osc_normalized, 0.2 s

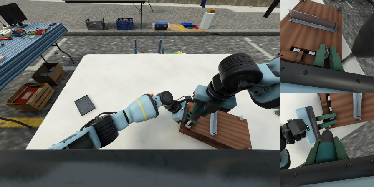R 355 -244 236, 0 -1 -100, -41 -91 1, 32. L 372 -284 99, -37 -80 -47, -91 42 1, 13. Base. Camera 157 0 608, 62 0 -78, 0 -100 0

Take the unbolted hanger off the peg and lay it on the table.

[0.000, 0.000, 0.000, 0.000, 0.000, 0.000, 0.99, 0.000, 0.000, 0.000, 0.000, 0.000, 0.000, 1.00, 0.000, 0.000, 0.000]
